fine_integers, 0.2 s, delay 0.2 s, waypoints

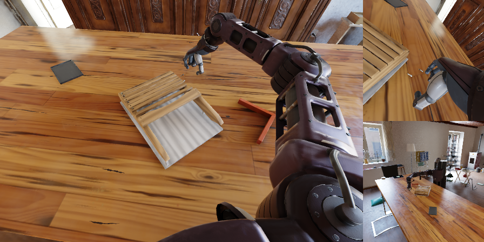R 596 -291 45, -19 16 -97, 95 27 -15, 31, tips 13 8 94, 13 69 92, 6 36 62, -8 33 56, -18 33 50. Base. Head -24 53. Camera 119 -33 437, 55 -24 -80, -41 -91 0
59574,-29148,4452,-17560,-22885,-162,3145,1270,835,9397,1282,6851,9191,568,3630,6190,-829,3340,5592,-1790,3284,4989,0,0,0,-4190,9263

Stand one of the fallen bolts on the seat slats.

60571,-27402,2252,-17393,-23828,-1497,846,1437,2435,9042,1422,5392,9187,567,3631,6200,-831,3385,5568,-1763,3304,4900,-21,-80,-4,-4188,9263
